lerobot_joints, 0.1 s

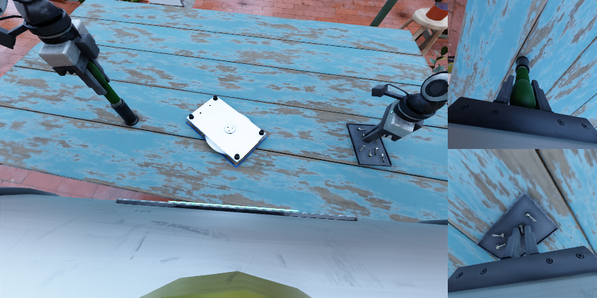R joints 52 74 -72 92 79 -72 140, 398 -438 775, 0 0 -100, 84 -54 0, 11. L joints 75 69 -72 105 86 -95 -45, 418 345 918, 0 0 -100, 98 18 0, 34. Torso joints 378. Base. Head 4 64. Camera 102 4 1230, 44 3 -90, 7 -100 0
{"right_j1.pos": 52.0, "right_j2.pos": 74.1, "right_j3.pos": -71.6, "right_j4.pos": 92.0, "right_j5.pos": 79.1, "right_j6.pos": -72.1, "right_j7.pos": 140.4, "right_grip.pos": 10, "left_j1.pos": 74.6, "left_j2.pos": 69.1, "left_j3.pos": -72.3, "left_j4.pos": 104.9, "left_j5.pos": 85.8, "left_j6.pos": -94.6, "left_j7.pos": -44.9, "left_grip.pos": 31, "t1.pos": 378.3, "forward.pos": 0.0, "left.pos": 0.0, "turn_left.pos": 0.0, "pan.pos": 4.0, "tilt.pos": 64.1}

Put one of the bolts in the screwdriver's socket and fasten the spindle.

{"right_j1.pos": 52.0, "right_j2.pos": 74.1, "right_j3.pos": -71.6, "right_j4.pos": 92.2, "right_j5.pos": 79.0, "right_j6.pos": -72.2, "right_j7.pos": 140.6, "right_grip.pos": 0, "left_j1.pos": 74.6, "left_j2.pos": 69.1, "left_j3.pos": -72.3, "left_j4.pos": 104.9, "left_j5.pos": 85.7, "left_j6.pos": -94.5, "left_j7.pos": -44.9, "left_grip.pos": 0, "t1.pos": 378.3, "forward.pos": -0.2, "left.pos": 0.0, "turn_left.pos": 0.0, "pan.pos": 4.1, "tilt.pos": 64.0}
